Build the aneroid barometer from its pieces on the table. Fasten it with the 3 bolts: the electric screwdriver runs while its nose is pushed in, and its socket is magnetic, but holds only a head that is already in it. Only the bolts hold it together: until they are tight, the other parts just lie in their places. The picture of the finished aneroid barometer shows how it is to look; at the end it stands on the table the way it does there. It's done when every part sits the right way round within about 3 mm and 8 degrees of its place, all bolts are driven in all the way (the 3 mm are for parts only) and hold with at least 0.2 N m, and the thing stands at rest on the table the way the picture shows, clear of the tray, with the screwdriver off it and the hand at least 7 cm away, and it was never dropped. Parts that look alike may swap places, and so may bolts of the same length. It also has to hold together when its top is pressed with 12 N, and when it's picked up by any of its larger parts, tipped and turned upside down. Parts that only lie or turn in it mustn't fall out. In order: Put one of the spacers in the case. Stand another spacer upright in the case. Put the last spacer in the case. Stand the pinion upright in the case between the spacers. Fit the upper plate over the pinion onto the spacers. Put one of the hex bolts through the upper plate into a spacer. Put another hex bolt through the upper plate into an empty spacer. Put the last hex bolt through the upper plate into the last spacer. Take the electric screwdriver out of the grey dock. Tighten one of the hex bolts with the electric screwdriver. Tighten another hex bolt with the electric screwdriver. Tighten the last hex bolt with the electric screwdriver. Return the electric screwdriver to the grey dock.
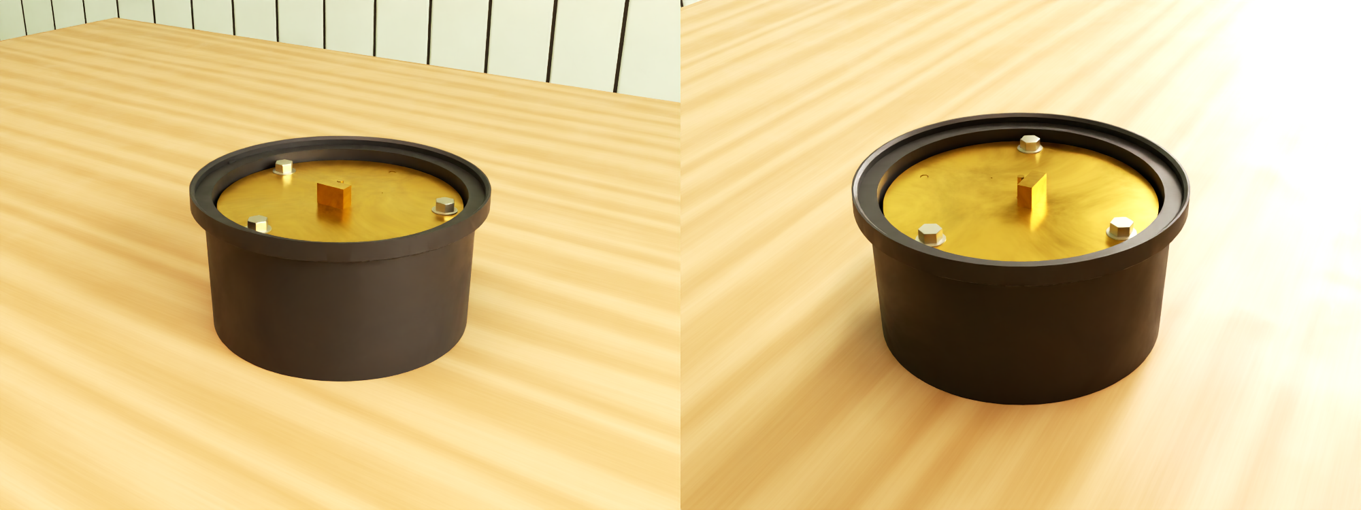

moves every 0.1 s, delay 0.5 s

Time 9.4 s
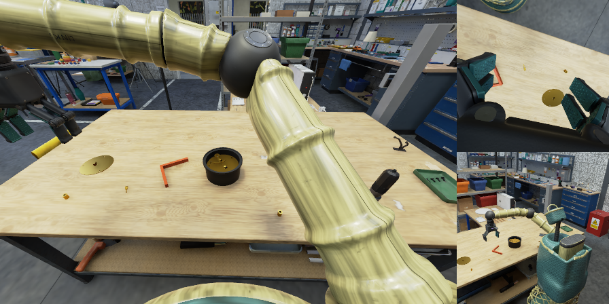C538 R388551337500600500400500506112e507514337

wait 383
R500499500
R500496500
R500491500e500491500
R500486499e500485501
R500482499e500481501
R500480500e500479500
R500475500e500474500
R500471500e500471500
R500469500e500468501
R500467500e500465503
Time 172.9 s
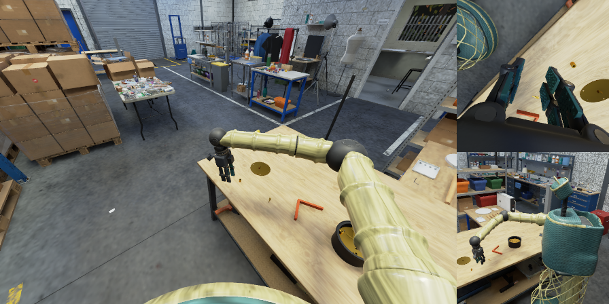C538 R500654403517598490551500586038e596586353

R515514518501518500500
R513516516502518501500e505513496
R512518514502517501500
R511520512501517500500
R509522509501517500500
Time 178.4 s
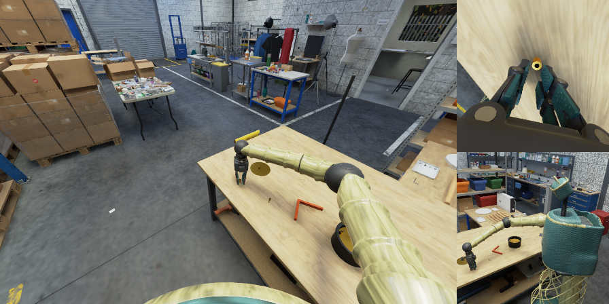C538 R518689424501599486600500502022e600607347

hold
hold
hold
R500500499500500500490
hold
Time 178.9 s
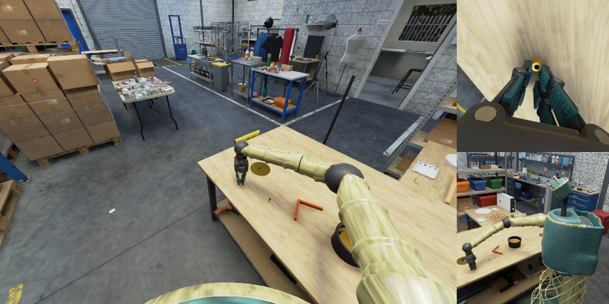C538 R518690424500599486600500502014e600607347

hold
R499500500
hold
hold
hold
R500500500
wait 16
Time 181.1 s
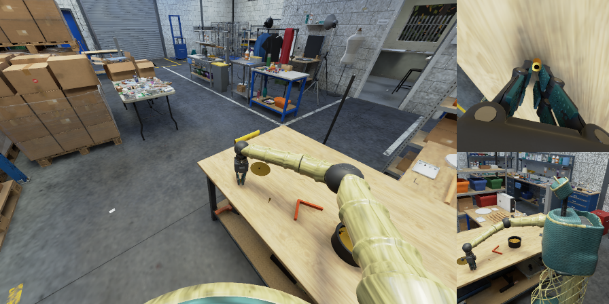C538 R518690424500599486600500502014e600607347

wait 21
R500499500500501500500
R501494499500502500500
R503486497500504500500
R509476493500508500500
R516471488500511500500
R523471482500512500500e533490486
R528476478499512500500
R532481476499513500500
R535485475499513500500
R537487473499514500500
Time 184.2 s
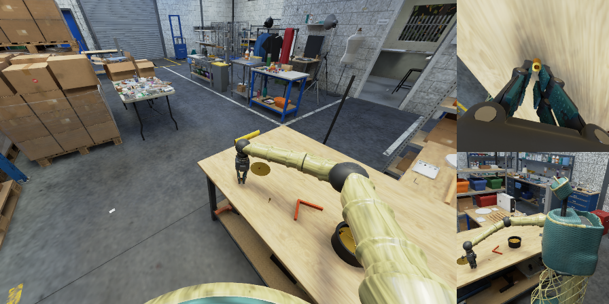C538 R521683422499599487600500493014e607602345

R538489471499514500500e541496470
R539492471499514500500
R539493471499514500500
R539494472499514500500
R539495471499514500500e535496463
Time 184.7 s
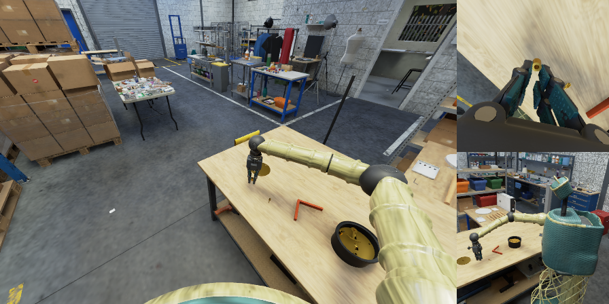C538 R537672409496599488595500469014e629598332

R538495471499514500500
R537496471499513500500
R537498471499513500500
R537498471499513500500e528496458
R537498471499514500500
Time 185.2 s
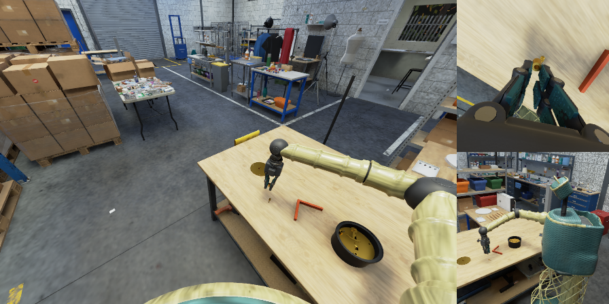C538 R558668392493599489584500445014e649595312

R537498470500514500500
R537498471500514500500
R537498471499513500500
R537498471499513500500e518493455
R537498472500513500500
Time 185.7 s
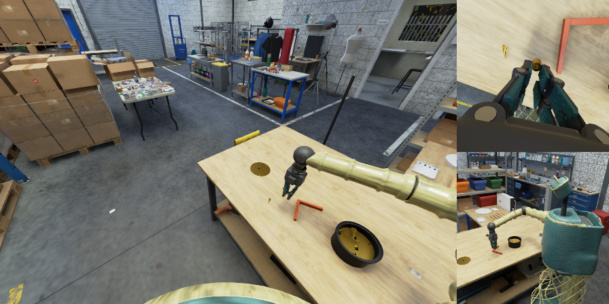C538 R578667376490599491567500426014e664593289

R538499471500514500500
R538498471499514500500
R537499471499513500500
R537499472500513499500
R537500472500514499500
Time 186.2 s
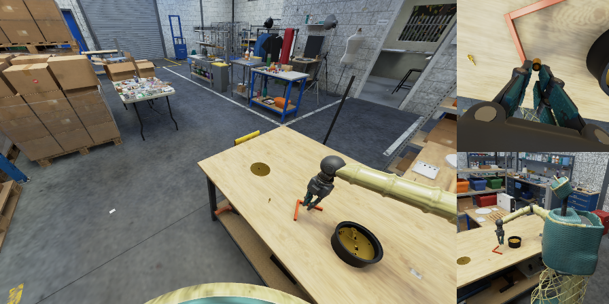C538 R598665359488599494545500411014e675586263

R537500472500514500500
R535501473499513500500
R531501475499511500500e500487463
R527502478500510500500
R522502482500509499500
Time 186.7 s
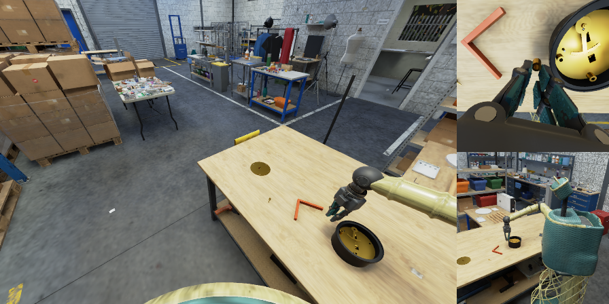C538 R619664343487599497521500402014e679580237

R518502485500507499500
R514501489500505500500
R509501492500504500500
R505501495
R502500498
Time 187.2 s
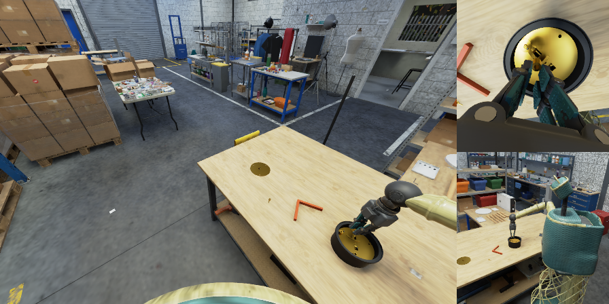C538 R636667329486599500499500400014e678576218

hold
hold
hold
hold
hold
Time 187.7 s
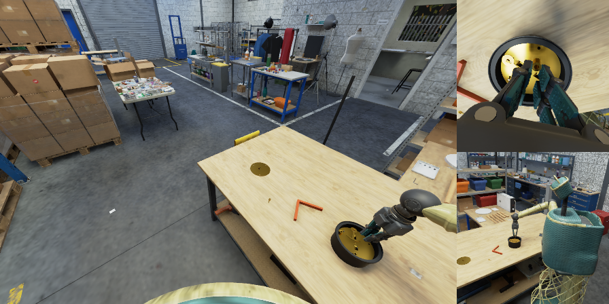C538 R641668324486599501491500400014e677575212

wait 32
R501501500
R504504501
R505509501
R505513500
R503516499
R501516499
R501512500
